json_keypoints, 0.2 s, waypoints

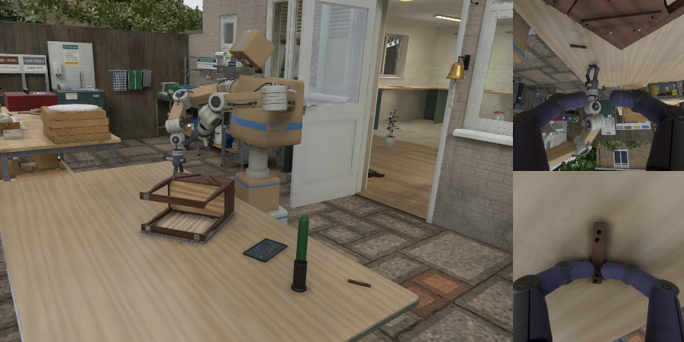R 344 -279 -1, 0 0 -100, -58 -81 0, 7, tips 0 -13 129, 0 10 129. L 386 171 279, 0 -71 -71, 100 0 0, 23, tips 0 20 130, 0 -19 130. Base. Camera 880 1717 654, -43 -86 -28, -90 44 4
{"right": {"points": [344.6, -279.1, 119.2, 352.0, -268.0, -0.8, 336.4, -289.5, -0.8], "thumb": [0.0, -12.8, 129.1], "index": [0.0, 10.4, 129.0]}, "left": {"points": [385.3, 255.5, 363.8, 406.9, 170.6, 279.2, 364.3, 170.4, 279.1], "thumb": [0.0, 19.8, 130.0], "index": [0.0, -19.4, 130.3]}, "base": [0.0, 0.0, 0.000]}

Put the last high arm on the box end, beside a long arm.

{"right": {"points": [344.8, -278.4, 124.0, 350.2, -270.1, 4.0, 338.5, -286.4, 4.1], "thumb": [0.0, -10.4, 128.3], "index": [0.0, 6.9, 127.6]}, "left": {"points": [387.0, 238.7, 358.5, 408.5, 155.4, 272.1, 366.0, 151.6, 275.8], "thumb": [0.0, 20.0, 130.1], "index": [0.0, -18.7, 130.5]}}
